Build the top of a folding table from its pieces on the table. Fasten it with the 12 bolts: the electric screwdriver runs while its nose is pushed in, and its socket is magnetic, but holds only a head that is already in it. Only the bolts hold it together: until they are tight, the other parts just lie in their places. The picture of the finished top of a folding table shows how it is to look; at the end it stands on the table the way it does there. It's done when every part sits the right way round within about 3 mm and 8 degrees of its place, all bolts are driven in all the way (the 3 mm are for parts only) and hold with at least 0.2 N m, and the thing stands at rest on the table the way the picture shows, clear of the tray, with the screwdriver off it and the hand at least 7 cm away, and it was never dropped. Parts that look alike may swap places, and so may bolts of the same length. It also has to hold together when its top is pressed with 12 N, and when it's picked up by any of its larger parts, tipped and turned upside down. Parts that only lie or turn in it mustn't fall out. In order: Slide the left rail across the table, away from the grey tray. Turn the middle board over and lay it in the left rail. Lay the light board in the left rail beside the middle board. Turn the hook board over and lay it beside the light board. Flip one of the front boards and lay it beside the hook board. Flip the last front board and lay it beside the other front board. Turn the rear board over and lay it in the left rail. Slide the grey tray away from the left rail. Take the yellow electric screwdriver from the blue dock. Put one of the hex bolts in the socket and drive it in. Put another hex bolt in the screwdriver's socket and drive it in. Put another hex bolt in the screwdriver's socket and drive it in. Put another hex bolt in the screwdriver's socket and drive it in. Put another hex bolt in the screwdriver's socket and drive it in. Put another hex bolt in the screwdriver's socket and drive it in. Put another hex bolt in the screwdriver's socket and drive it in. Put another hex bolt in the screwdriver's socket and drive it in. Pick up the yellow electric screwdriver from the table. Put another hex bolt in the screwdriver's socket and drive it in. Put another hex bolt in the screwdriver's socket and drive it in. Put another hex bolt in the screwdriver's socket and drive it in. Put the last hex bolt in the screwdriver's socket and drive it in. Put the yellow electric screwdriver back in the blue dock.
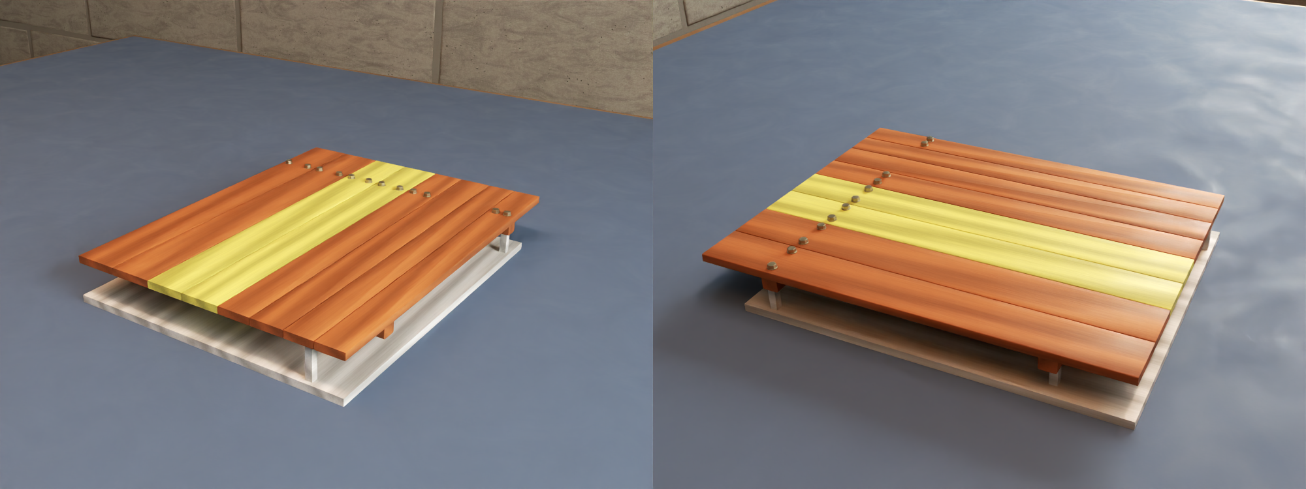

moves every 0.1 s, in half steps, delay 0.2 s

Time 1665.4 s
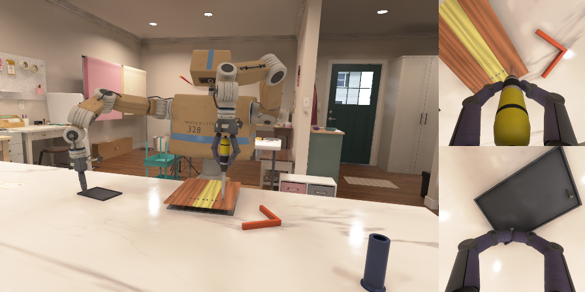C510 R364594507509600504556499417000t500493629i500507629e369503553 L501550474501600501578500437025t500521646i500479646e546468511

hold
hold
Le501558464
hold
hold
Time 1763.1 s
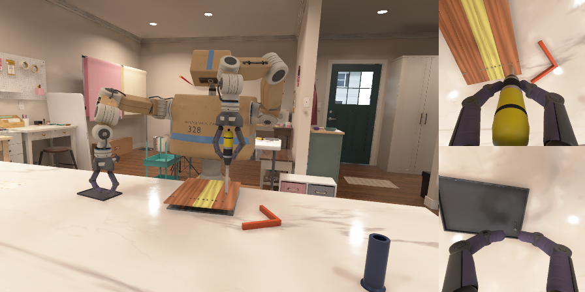C510 R388591495500600499595499468020t500481630i500518631e378502546 L504544471501600501594499467025t500520646i500479646e548467512

R502512504500522500500
R502512504500516500500
R502508502
R500502502
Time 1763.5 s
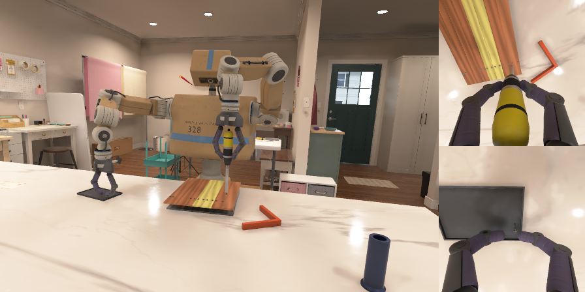C510 R388593496500600499590499456020t500481630i500518631e378504546 L504544471501600501594499467025t500520646i500479646e548467512

R496500506
R493498509500502500500
R491496509
R491496509
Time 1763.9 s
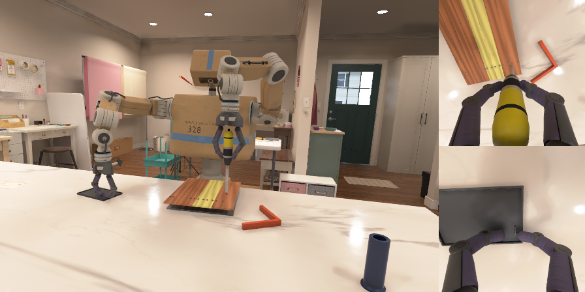C510 R388595496500600499588499453020t500481630i500518631e378505546 L504544471501600501594499467025t500520646i500479646e548467512

R491496511
R491496511
R491496509
R490498507
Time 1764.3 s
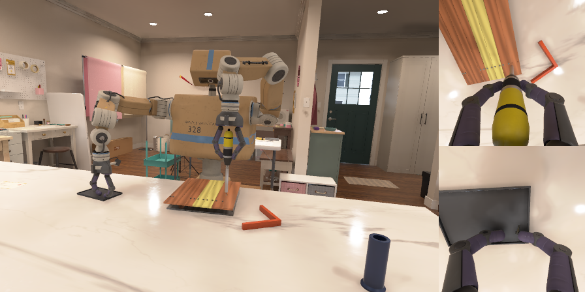C510 R386595497500600499588499452020t500481630i500518631e376505547 L504544471501600501594499467025t500520646i500479646e548467512

R494498506
R496494506
R498488504
R502484502500490500500t500506500i500495500
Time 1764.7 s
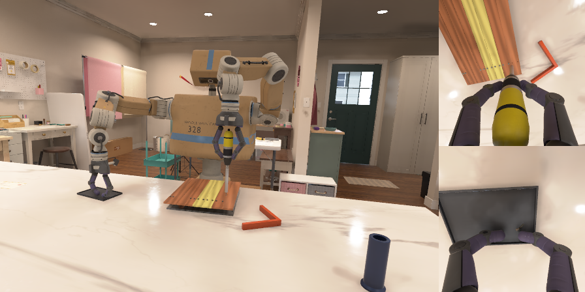C510 R383595498500600499588499452020t500481630i500518631e374505548 L504544471501600501594499467025t500520646i500479646e548467512

R504482502500474500500
R506482502502450500500i500495500
R508488501504424500500t500501500i500499500
R510494499504406500500t500501499i500496498e527480482
